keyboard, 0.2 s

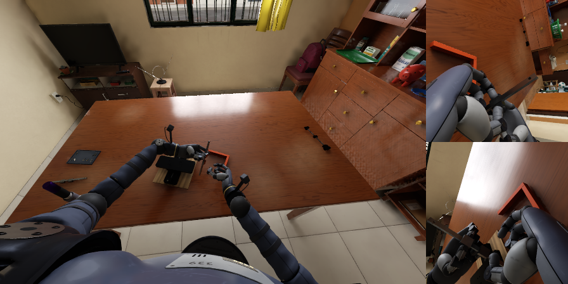R -10 573 335, -83 2 55, 49 49 72, 15, tips 17 26 107, 17 68 108, 6 44 74, -10 40 66, -21 39 59. L -26 544 365, 82 0 -57, -49 -50 -71, 4, tips 17 -34 107, 18 -60 107, 6 -45 63, -10 -43 56, -22 -42 51. Base. Head 9 50. Camera 699, 0 77 64, 100 0 0

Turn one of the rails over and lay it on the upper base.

L> d1 x4
